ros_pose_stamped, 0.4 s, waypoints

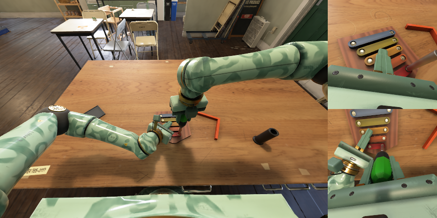R 393 -82 174, 2 1 -100, 18 -98 0, 34. L 447 -34 39, 71 -50 -50, -57 -82 0, 0. Base. Camera 164 -1 544, 60 -1 -80, -1 -100 0
right_pose: {position: {x: 0.3933, y: -0.0815, z: 0.1739}, orientation: {x: -0.996, y: -0.088, z: -0.011, w: 0.002}}
right_gripper: {position: 0.0343}
left_pose: {position: {x: 0.4466, y: -0.0345, z: 0.0389}, orientation: {x: 0.825, y: -0.260, z: 0.479, w: 0.152}}
left_gripper: {position: 0.0000}
base: {forward: 0.0000, left: 0.0000, turn_left: 0.000}

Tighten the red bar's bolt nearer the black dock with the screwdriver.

right_pose: {position: {x: 0.3934, y: -0.0813, z: 0.1682}, orientation: {x: -0.996, y: -0.088, z: -0.009, w: 0.002}}
right_gripper: {position: 0.0000}
left_pose: {position: {x: 0.4467, y: -0.0340, z: 0.0360}, orientation: {x: 0.826, y: -0.261, z: 0.476, w: 0.151}}
base: {forward: 0.0000, left: 0.0001, turn_left: 0.000}
